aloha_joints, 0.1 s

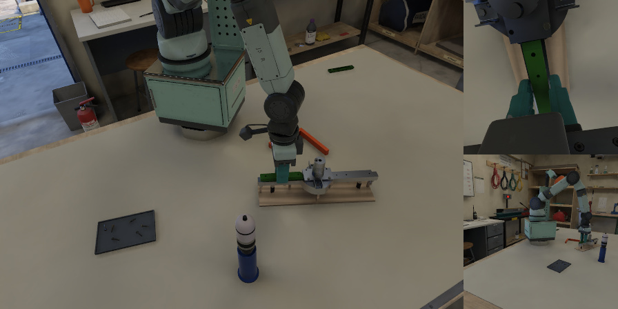R joints -45 49 14 115 -32 20 -25, 244 327 77, 1 1 -100, 94 34 1, 23. Camera 799 422 670, -68 -28 -68, -32 94 -7
[-0.778, 0.854, 0.239, 1.999, -0.563, 0.343, -0.438, 0.24]

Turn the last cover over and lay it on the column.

[-0.765, 0.827, 0.255, 2.008, -0.554, 0.364, -0.446, 0.35]
